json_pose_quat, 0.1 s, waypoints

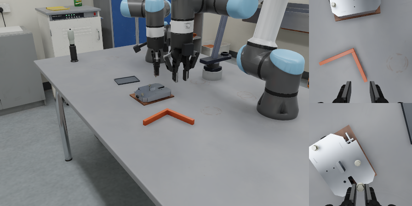R 345 -5 109, -2 1 -100, -50 -87 0, 13. L 408 241 172, 0 0 -100, -98 17 0, 31. Camera 982 944 498, -50 -75 -44, -83 55 -1
{"right": {"position": [0.345, -0.005, 0.109], "rotation": [0.001, -0.966, 0.257, 0.012], "gripper": 0.013}, "left": {"position": [0.408, 0.241, 0.172], "rotation": [0.001, -0.642, 0.766, 0.003], "gripper": 0.031}}

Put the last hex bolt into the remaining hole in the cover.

{"right": {"position": [0.343, 0.012, 0.108], "rotation": [-0.006, -0.966, 0.257, -0.036], "gripper": 0.000}, "left": {"position": [0.408, 0.241, 0.171], "rotation": [0.001, -0.643, 0.766, 0.004], "gripper": 0.032}}
